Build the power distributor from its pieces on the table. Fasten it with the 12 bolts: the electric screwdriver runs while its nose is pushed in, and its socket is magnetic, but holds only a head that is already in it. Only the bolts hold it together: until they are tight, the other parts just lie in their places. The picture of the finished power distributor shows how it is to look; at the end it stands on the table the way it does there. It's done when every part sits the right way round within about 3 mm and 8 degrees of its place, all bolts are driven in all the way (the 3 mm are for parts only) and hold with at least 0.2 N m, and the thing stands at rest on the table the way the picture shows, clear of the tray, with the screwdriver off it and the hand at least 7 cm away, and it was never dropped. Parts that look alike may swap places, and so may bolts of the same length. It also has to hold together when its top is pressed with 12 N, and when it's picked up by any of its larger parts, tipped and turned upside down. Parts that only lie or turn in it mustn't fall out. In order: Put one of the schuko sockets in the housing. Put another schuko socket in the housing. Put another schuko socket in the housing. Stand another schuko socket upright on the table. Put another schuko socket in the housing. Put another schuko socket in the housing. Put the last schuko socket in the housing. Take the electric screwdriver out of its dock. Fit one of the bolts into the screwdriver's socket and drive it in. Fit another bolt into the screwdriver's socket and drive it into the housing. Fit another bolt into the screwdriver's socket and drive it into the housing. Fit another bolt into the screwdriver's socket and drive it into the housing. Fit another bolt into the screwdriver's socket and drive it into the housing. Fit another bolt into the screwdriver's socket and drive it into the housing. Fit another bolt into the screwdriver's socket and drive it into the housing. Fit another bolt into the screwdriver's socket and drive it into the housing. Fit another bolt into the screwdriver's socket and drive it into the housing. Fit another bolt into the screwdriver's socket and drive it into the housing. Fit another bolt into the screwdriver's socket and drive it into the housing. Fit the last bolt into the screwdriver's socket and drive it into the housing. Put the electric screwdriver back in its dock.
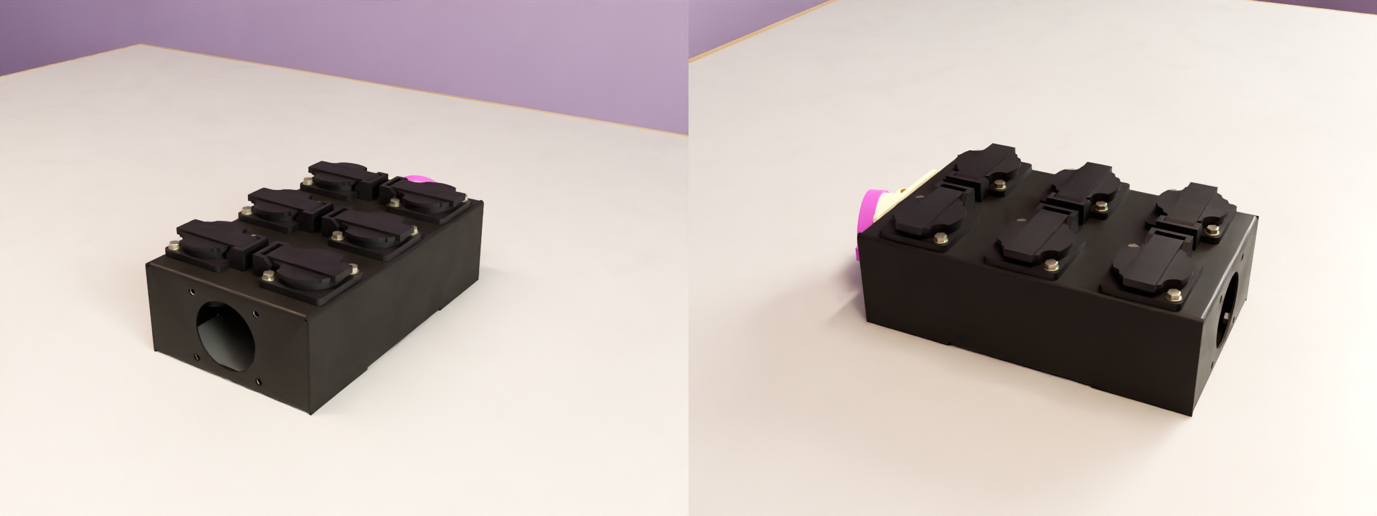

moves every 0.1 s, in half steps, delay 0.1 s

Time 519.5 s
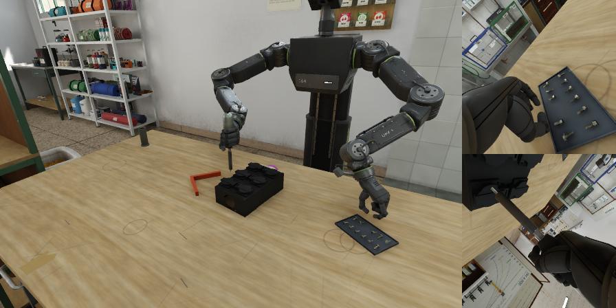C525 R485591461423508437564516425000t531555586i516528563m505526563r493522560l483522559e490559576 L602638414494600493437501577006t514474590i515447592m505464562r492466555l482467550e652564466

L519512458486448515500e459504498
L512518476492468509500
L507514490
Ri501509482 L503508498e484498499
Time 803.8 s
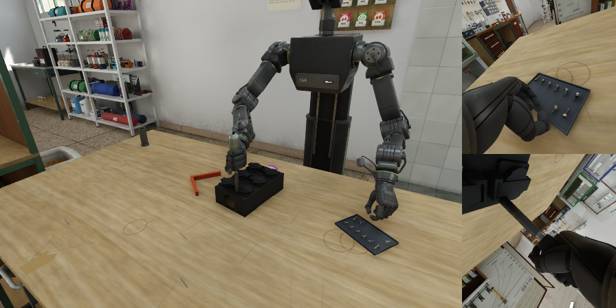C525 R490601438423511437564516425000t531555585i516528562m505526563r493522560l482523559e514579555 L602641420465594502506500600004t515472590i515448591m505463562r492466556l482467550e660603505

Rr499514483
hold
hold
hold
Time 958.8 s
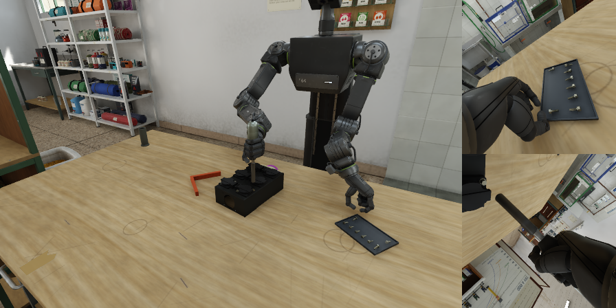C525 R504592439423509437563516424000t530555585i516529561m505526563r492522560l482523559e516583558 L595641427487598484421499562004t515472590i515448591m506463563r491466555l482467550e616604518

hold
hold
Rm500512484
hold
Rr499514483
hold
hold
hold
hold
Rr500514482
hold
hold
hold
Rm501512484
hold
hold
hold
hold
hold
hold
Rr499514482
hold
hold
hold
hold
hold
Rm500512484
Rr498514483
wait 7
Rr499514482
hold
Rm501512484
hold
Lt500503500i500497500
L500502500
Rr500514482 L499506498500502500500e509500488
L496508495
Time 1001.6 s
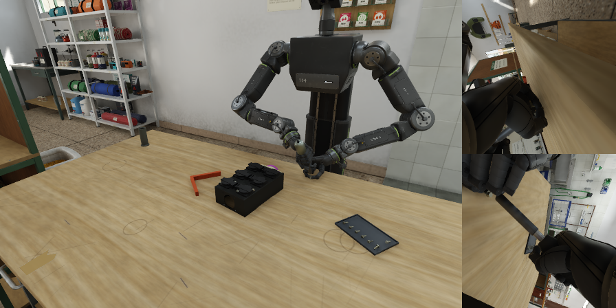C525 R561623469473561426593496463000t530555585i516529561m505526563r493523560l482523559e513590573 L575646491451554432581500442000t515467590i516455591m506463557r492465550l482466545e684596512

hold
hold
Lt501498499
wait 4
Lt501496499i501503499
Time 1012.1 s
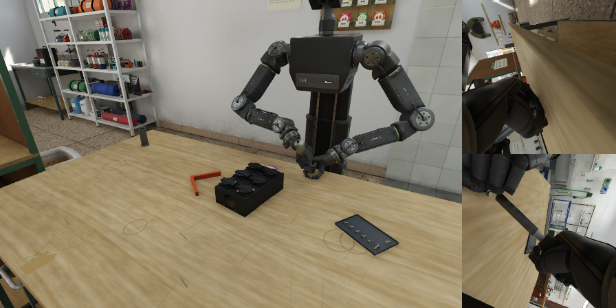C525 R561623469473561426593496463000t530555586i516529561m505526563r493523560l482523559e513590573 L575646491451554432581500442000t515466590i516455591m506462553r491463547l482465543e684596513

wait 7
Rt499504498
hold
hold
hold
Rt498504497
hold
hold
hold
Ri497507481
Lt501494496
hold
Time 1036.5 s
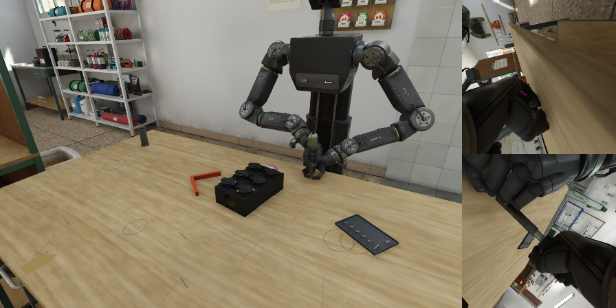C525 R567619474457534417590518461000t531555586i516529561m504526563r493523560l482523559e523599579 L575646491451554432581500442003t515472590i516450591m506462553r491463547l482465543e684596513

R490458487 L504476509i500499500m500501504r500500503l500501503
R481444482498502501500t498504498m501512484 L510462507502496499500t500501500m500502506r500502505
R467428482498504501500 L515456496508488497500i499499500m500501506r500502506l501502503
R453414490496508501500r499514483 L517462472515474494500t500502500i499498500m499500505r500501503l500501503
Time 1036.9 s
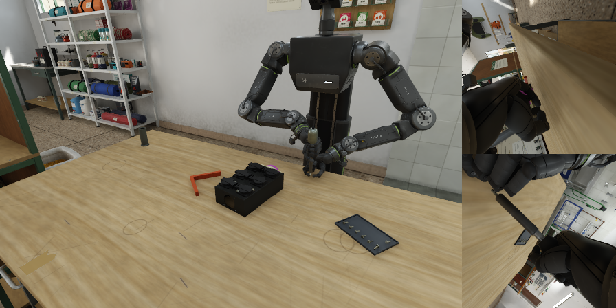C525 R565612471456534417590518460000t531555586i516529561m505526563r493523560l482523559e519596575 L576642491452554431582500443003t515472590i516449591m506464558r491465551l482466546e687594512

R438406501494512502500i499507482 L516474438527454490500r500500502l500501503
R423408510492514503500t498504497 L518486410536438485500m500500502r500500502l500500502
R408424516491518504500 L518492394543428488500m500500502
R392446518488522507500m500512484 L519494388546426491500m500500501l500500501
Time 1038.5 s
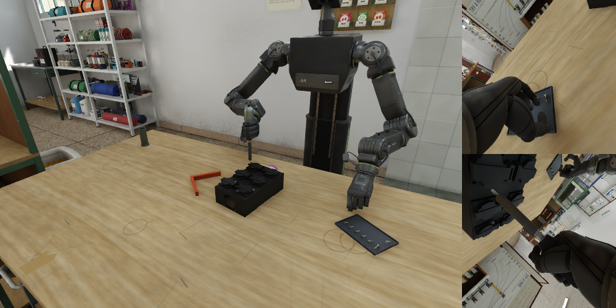C525 R504592480423510437564516425000t530555585i516529561m505526563r493523560l482523559e505588596 L593638422497600500555502583006t515474590i515447591m505464562r492466555l482467550e657598496

Rt498503499l498511478 L535500387517424542500
L534504398513432540500
Rm500512484 L526512424508448531500
L519518451503466520500
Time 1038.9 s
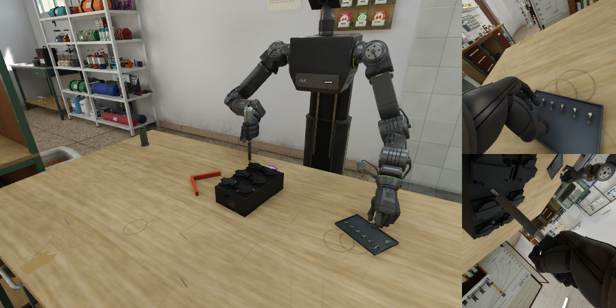C525 R504592480423510437564516424000t530555586i516529561m504526563r493522560l482522559e505588596 L598638402469595505513499599006t515474590i515447591m505464562r492466555l482467550e648596491

Rl499512479 L511516477
L506510491
hold
Rl500512479
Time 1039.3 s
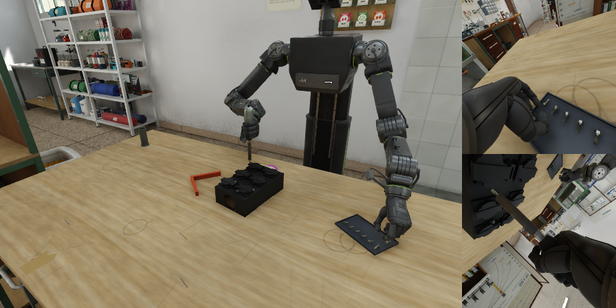C525 R504592480423510437564516424000t530555586i516529561m504526563r493522560l482522559e505588596 L599641399465594502506500600006t515474590i515447591m505464562r492466555l482467550e647596490

Rt498504498
hold
Rm501512484
hold
hold
Rt498504497
Rr499514483
hold
Rl499512479
hold
Rm500512484
hold
hold
hold
Rm499512483l498512479
Rl499512479
Rl498512479
Rl499512479
hold
Rm500512484
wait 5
Rt498503499
hold
hold
Rm501512484
hold
hold
Rm500512484
hold
hold
Rt497503498
hold
hold
hold
Rt498504498
hold
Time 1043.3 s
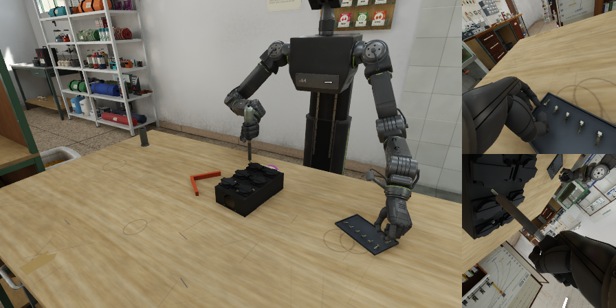C525 R504592480423510437564516424000t530555585i516529561m504526563r493523560l482523559e505588596 L599641399465594502506500600006t515474590i515447591m505464562r492466555l482467550e647596490

hold
hold
Rr498514483
Rt498504497
Rm499512484
hold
hold
hold
Rm500512484
hold
hold
hold
hold
Rt499503499
Rl500512479
Rl499512479
Rm501512484
hold
hold
Rr499514483
hold
hold
Rm500512484
Rt498504497
hold
hold
hold
hold
hold
Rm499512484
hold
Rt498504499
hold
hold
hold
hold
Rt498504497
Rm500512485
hold
hold
hold
hold
Rm501512484
hold
hold
hold
Rm500512484
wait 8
Rm499512484
hold
hold
hold
Rm500512484
hold
hold
hold
hold
hold
Rr498514482
hold
hold
hold
hold
Rm501512484
hold
Rt498503499
Rr499514482
hold
Rt498503498m500512484
hold
Rl499512480
hold
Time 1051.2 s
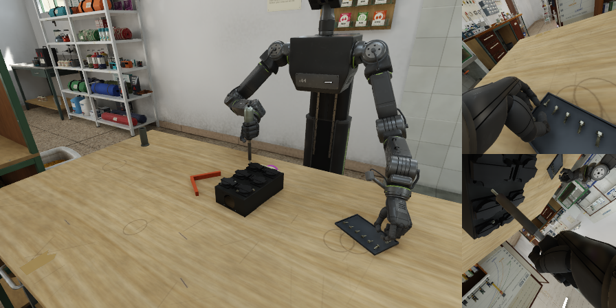C525 R504592480423510437564516424000t530555586i516529561m505526563r493522560l482523559e505588596 L599641399465594502506500600006t515474590i515447591m505464562r492466555l482467550e647596490

hold
hold
Rr499515484
hold
Rm499512484
Rr498515485
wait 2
Rt498504498l499511479
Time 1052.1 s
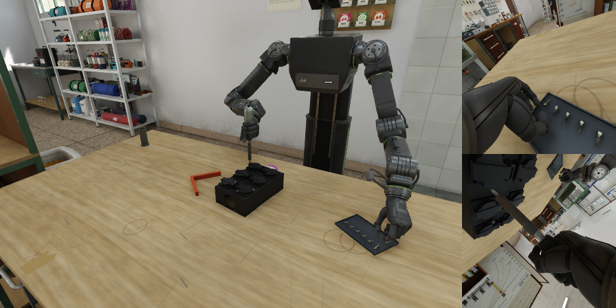C525 R504592480423510437564516424000t530555586i516529561m504526563r493522559l482523559e505588596 L599641399465594502506500600006t515474590i515447591m505464562r492466555l482467550e647596490

hold
Rm500512483
hold
hold
Rr498515485
Rm501512483
hold
hold
hold
hold
Rt498504497
hold
hold
Rl499511478
Rm500512484
hold
hold
hold
Rt498503499
hold
hold
Rm499512484
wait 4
Rr499515485
Rm500512484
hold
hold
Rt498504498
Rm501512484
Rr498515485
hold
Ri499507481
hold
hold
Rl500512478
Rt498504497l499512478
hold
Rl499512478
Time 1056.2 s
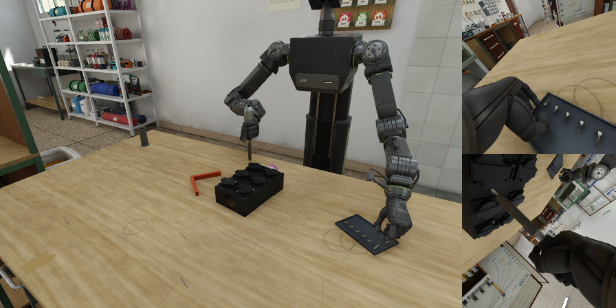C525 R504592480423510437564516424000t530555585i516529561m505526563r493523560l482523559e505588596 L599641399465594502506500600006t515474590i515447591m505464562r492466555l482467550e647596490

R495498496m500512484
R484498489
R477496482
R474496479r498514484
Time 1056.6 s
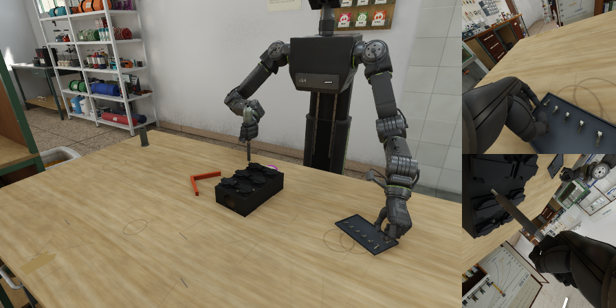C525 R502592478423510437564516424000t530555585i516529561m505526563r493523560l482523559e504588595 L599641399465594502506500600006t515474590i515447591m505464562r492466555l482467550e647596490

R481496484
R490496493500500497500m499512484r498514483
hold
R500498503t498503499r499514483
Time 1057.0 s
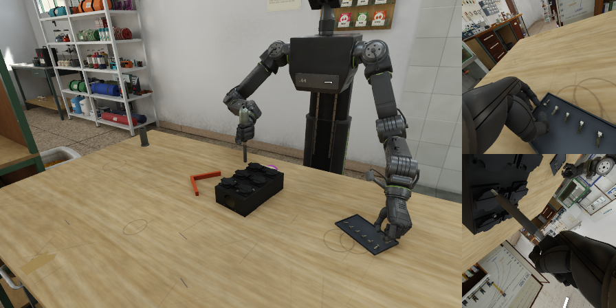C525 R499592475423510437564515424000t530555585i516529561m504526563r492523560l482523559e503587593 L599641399465594502506500600006t515474590i515447591m505464562r492466555l482467550e647596490

hold
hold
hold
hold
Rm500512484
hold
hold
Rm501512484
hold
Rt498504498i499507482
Rr498514482
hold
hold
hold
Rt498504497m500512484
hold
Rr499514482
hold
hold
hold
Rm499512484
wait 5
Rt498503499m500512484
hold
Rl498511478
hold
hold
hold
Rm501512484l499512478
Rl500512478
hold
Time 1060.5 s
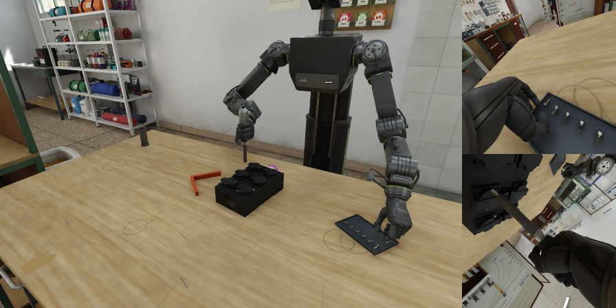C525 R499592475423510437564515424000t530555586i516529561m505526563r493523560l482523559e504587593 L599641399465594502506500600006t515474590i515447591m505464562r492466555l482467550e647596490

Rl499512478
hold
Rt498504498m500512484l499512478
hold
hold
hold
Rt498504497
hold
hold
hold
Rm499512484
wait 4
Rm500512484
hold
hold
hold
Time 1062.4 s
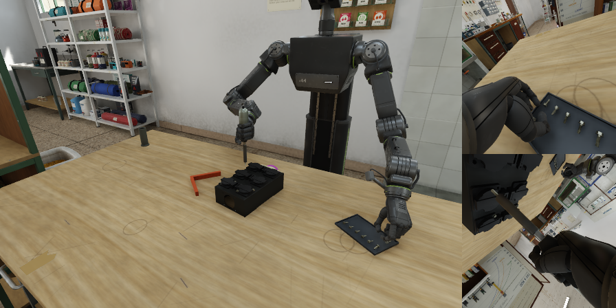C525 R499592475423510437564515424000t530555585i516529561m504526563r493523560l482523559e504587593 L599641399465594502506500600006t515474590i515447591m505464562r492466555l482467550e647596490

hold
Rt498503499
hold
hold
hold
Rm501512484
hold
hold
hold
Rm500512484
hold
hold
Rt498504498
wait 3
Rt498504497
hold
Rm499512484
hold
Rr498513482
hold
R498496497501500504500m500512484
R490494483500502513500
R482494469499502523500
R477498459500504530500
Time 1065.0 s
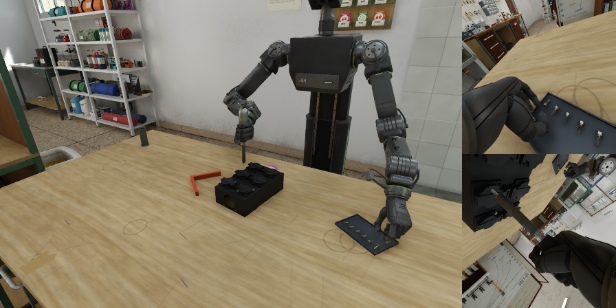C525 R498591473422505438562519424000t530555585i516529561m504526563r493523560l482523559e504587590 L599641399465594502506500600006t515474590i515447591m505464562r492466555l482467550e647596490

R479504461501502529500
R487516475500502520500
R494520489
R499518498r499514482
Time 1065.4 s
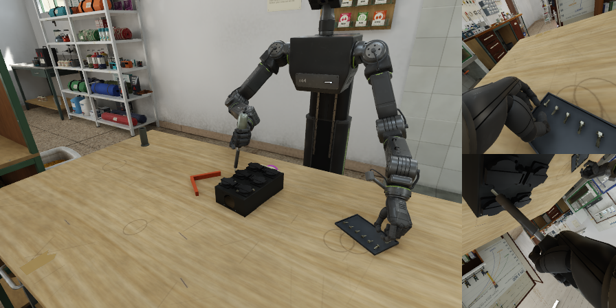C525 R495593467421494439558527423000t530555585i516529561m504526563r492523560l482523559e507589586 L599641399465594502506500600006t515474590i515447591m505464562r492466555l482467550e647596490

R501510502
R501504502m501512484
Rt499503499
hold
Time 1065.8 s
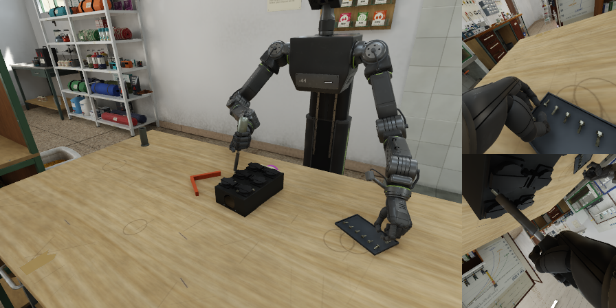C525 R495595467421494439558527423000t531555586i516529561m505526563r493523560l482523559e508590586 L599641399465594502506500600006t515474590i515447591m505464562r492466555l482467550e647596490

hold
Rm500512484
Rl499512479
hold
hold
hold
hold
Rt498504497
hold
hold
Rm499512484
hold
hold
hold
Rm500512484
hold
Rt498503499
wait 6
Rm501512484
hold
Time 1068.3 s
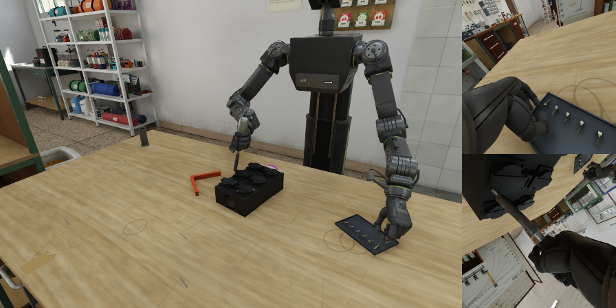C525 R495595467421494439558527423000t531555586i516529561m505526563r493523560l482523559e508590586 L599641399465594502506500600006t515474590i515447591m505464562r492466555l482467550e647596490

hold
Rm500512484
hold
Rt497504498
hold
hold
hold
Rt498504497
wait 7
Rm499512484
hold
Rt498503499
hold
Rm500512484
hold
hold
hold
hold
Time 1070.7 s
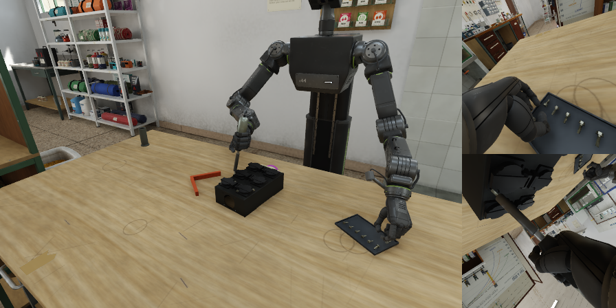C525 R495595467421494439558527423000t530555586i516529561m504526563r493523560l482523559e508590586 L599641399465594502506500600006t515474590i515447591m505464562r492466555l482467550e647596490

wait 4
Rt498504498m501512484
hold
hold
hold
Rm500512484
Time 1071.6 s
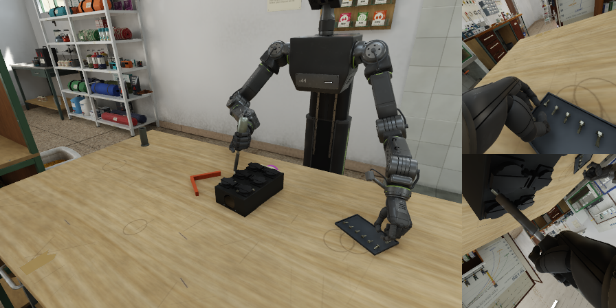C525 R495595467421494439558527423000t530555585i516529561m505526563r493523560l482523559e508590586 L599641399465594502506500600006t515474590i515447591m505464562r492466555l482467550e647596490

Rt498504497
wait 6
Rt499503498
hold
Rm499512484
hold
hold
hold
hold
Rt498503499m500512484
hold
hold
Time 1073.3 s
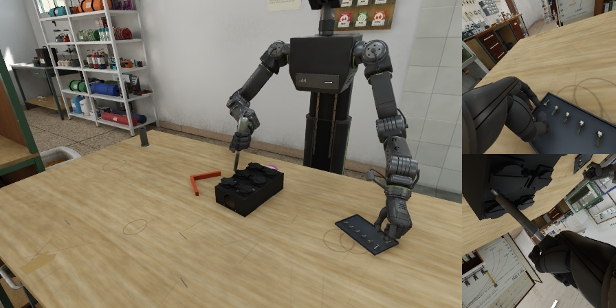C525 R495595467421494439558527423000t531555585i516529561m504526563r493523560l482523559e508590586 L599641399465594502506500600006t515474590i515447591m505464562r492466555l482467550e647596490

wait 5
Rm501512484
hold
hold
hold
hold
Rm500512484
hold
hold
hold
R500500503
R500502503
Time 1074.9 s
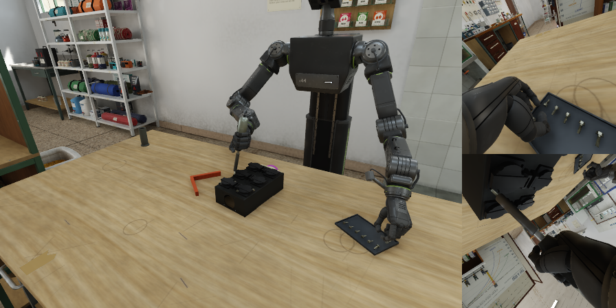C525 R495595467421494439558527423000t531555586i516529561m505526563r493523560l482523559e508590586 L599641399465594502506500600006t515474590i515447591m505464562r492466555l482467550e647596490

hold
R502502503
R504500502m499512484
R504500502
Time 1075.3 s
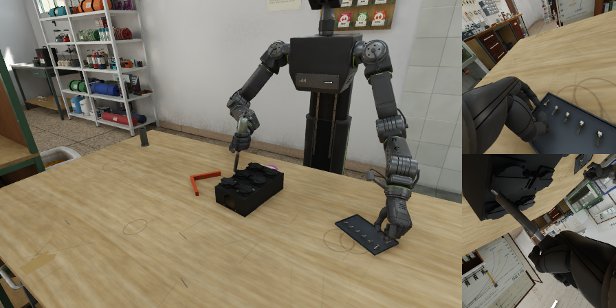C525 R495596467421494439558527423000t531555586i516529561m505526563r493523560l482523559e508590586 L599641399465594502506500600006t515474590i515447591m505464562r492466555l482467550e647596490

R504500502t498504498
R504500502
R505502504
R502502503500500497500
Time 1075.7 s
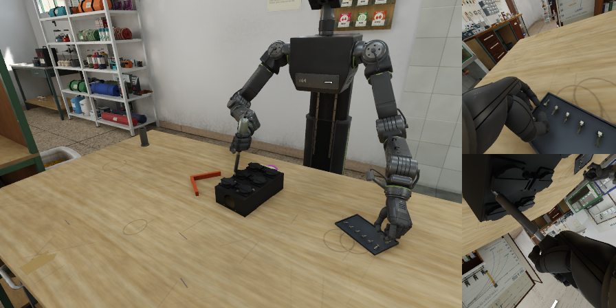C525 R495596467421494439558527423000t531555586i516529561m504526563r493523560l482523559e509590586 L599641399465594502506500600006t515474590i515447591m505464562r492466555l482467550e647596490

R497502502502500493500m500512484
R490502503500500487500
R483504500501498482500
R477506502501498477500
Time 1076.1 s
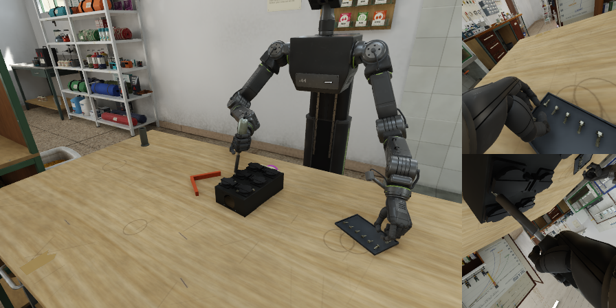C525 R494597467421498439559524423000t531555586i516529561m504526563r493523560l482523559e508590586 L599641399465594502506500600006t515474590i515447591m505464562r492466555l482467550e647596490

R476506501502498476500t497504497
R477502502502498479500
R482500503501498482500m501512484
R487500502
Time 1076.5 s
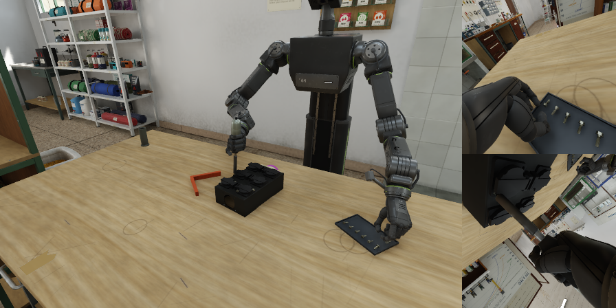C525 R490598467422507438562518424000t530555585i516529561m504526563r493523560l482523559e505587586 L599641399465594502506500600006t515474590i515447591m505464562r492466555l482467550e647596490

R494500502501500492500
R497502502
hold
hold
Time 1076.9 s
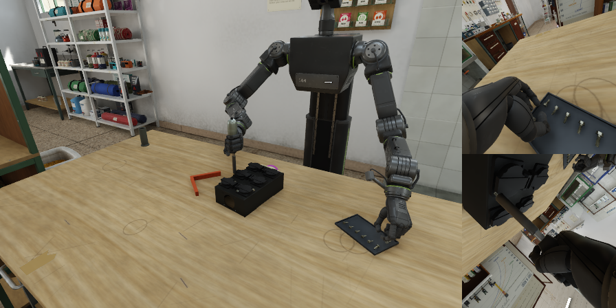C525 R489599467423510438563516424000t530555585i516529561m505526563r493523560l482523559e504586586 L599641399465594502506500600006t515474590i515447591m505464562r492466555l482467550e647596490

R502498503t498503499m500512484
hold
hold
Re506506498
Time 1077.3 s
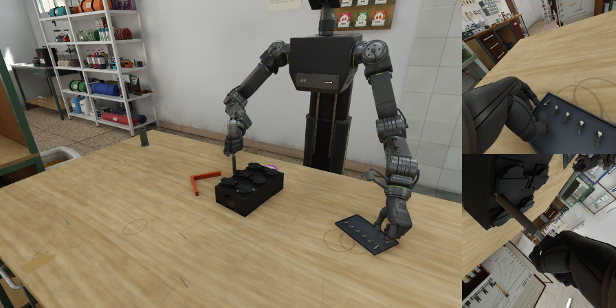C525 R489599467423511438563516424000t530555585i516529561m505526563r493523560l482523559e504586586 L599641399465594502506500600006t515474590i515447591m505464562r492466555l482467550e647596490

hold
hold
hold
hold
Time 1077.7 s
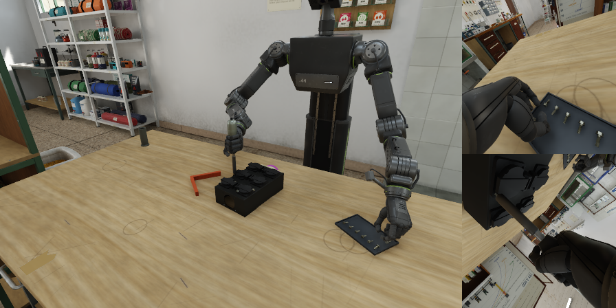C525 R489599467423510438563516424000t530555586i516529561m505526563r493523560l482523559e505587586 L599641399465594502506500600006t515474590i515447591m505464562r492466555l482467550e647596490

Rm499512484
hold
hold
hold
hold
hold
Rm500512484
Rt499504498
hold
hold
hold
Rm501512484
hold
hold
hold
hold
hold
Rt498504497
hold
Rm500512484
hold
hold
hold
hold
Rm499512484
hold
hold
Rt498503499
hold
hold
hold
Rm500512484
hold
hold
hold
hold
Rm501512484
hold
Rt497504498
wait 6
Rm500512485
R502498499t498504497
R500498497
R499498496
Rm499512484
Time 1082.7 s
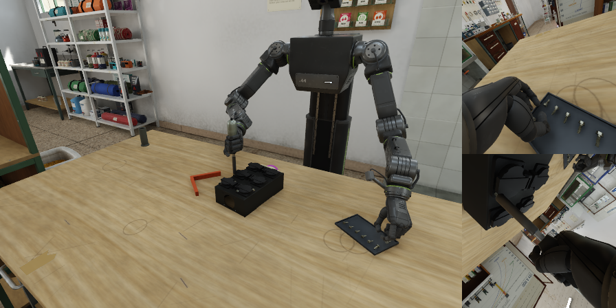C525 R488599466423511438563516424000t530555585i516529561m505526563r493523560l482523559e505587585 L599641399465594502506500600006t515474590i515447591m505464562r492466555l482467550e647596490

Rt498503498
R501498504
R500498507
R500498510
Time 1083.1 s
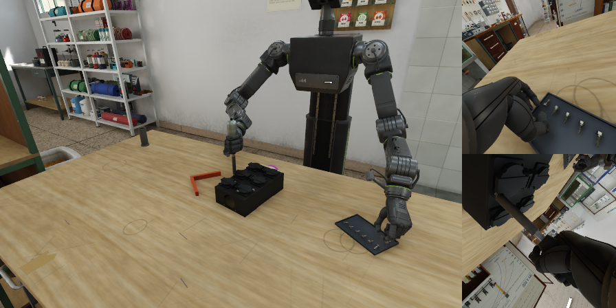C525 R488599467423511438563516424000t530555585i516529561m504526563r493523560l482523559e505587585 L599641399465594502506500600006t515474590i515447591m505464562r492466555l482467550e647596490

Rm500512484
R500498507
R500500503
R500502500
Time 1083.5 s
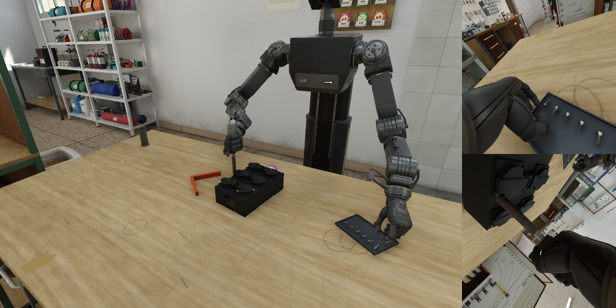C525 R488599467423511438563515424000t530555585i516529561m504526563r493523560l482523559e505587586 L599641399465594502506500600006t515474590i515447591m505464562r492466555l482467550e647596490

R500506497t498503499
R499510498
Rm501512484
R498510501
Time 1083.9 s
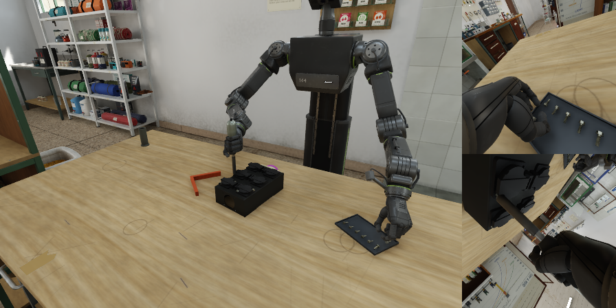C525 R488600467423511438563515424000t530555586i516529561m505526563r493523560l482523559e505587585 L599640399465594502506500600006t515474590i515447591m505464562r492466555l482467550e647596490

hold
R498508501
R500508500
R501508502t499503498m500512484
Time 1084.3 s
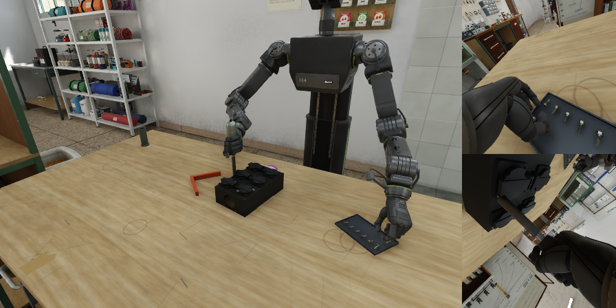C525 R488601466423512438563515424000t530555586i516529561m505526563r493523560l482523559e505587585 L599640399465594502506500600006t515474590i515447591m505464562r492466555l482467550e646596490

R500508503
R500508503i500507483
hold
R500508503
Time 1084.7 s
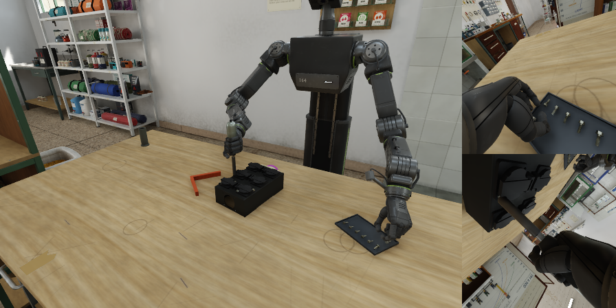C525 R488601466423512438563516424000t531555585i516529561m505526563r493523560l482523559e505587585 L599640399465594502506500600006t515474590i515447591m505464562r492466555l482467550e646596490

hold
R500508503t498504498
hold
hold
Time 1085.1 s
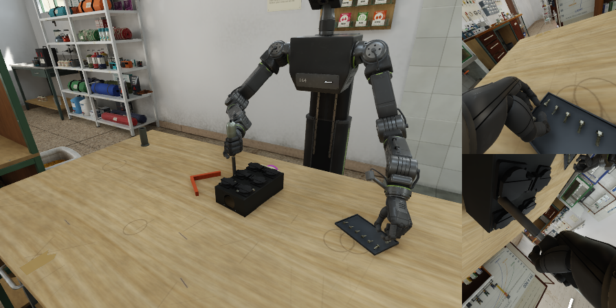C525 R488601466423512438564516424000t531555585i517529561m505526563r493523560l482523559e505587585 L599640399465594502506500600006t515474590i515447591m505464562r492466555l482467550e646596490

hold
R501508502
hold
R500508503
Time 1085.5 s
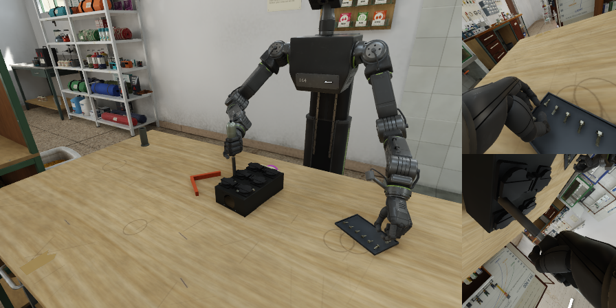C525 R488601466423512438563516424000t531555585i516529561m505526563r493523560l482523559e506588585 L599640399465594502506500600006t515474590i515447591m505464562r492466555l482467550e646596490

hold
hold
hold
hold
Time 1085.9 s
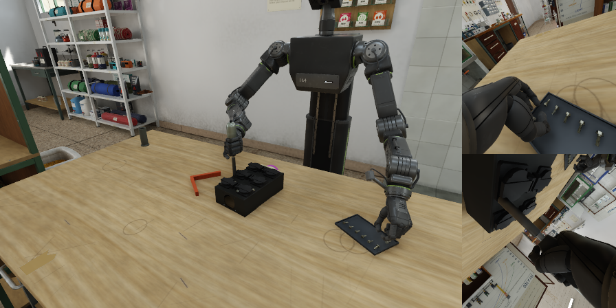C525 R488602466423512438564516424000t531555585i517529561m505526563r493523560l482523559e506588585 L599640399465594502506500600006t515474590i515447591m505464562r492466555l482467550e646596490

Ri499507483
Rm499512484
hold
hold
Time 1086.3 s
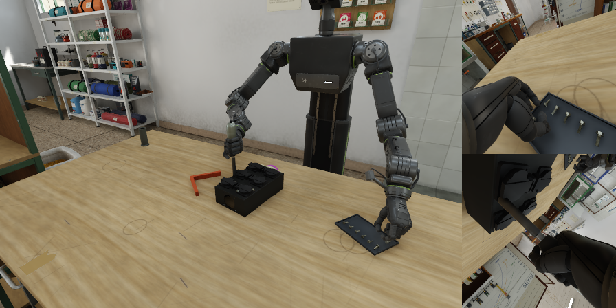C525 R488602466423512438563515424000t531555585i516529561m504526563r493523560l482523559e506588585 L599640399465594502506500600006t515474590i515447591m505464562r492466555l482467550e646596490

Rm500512484
hold
hold
hold
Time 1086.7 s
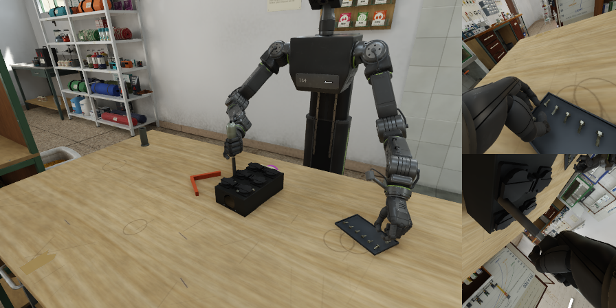C525 R488602466423512438564515424000t531555585i516529561m504526563r493522559l482523559e506588585 L599640399465594502506500600006t515474590i515447591m505464562r492466555l482467550e646596490

hold
Rt498504498
R502500503
R502494503m501512484
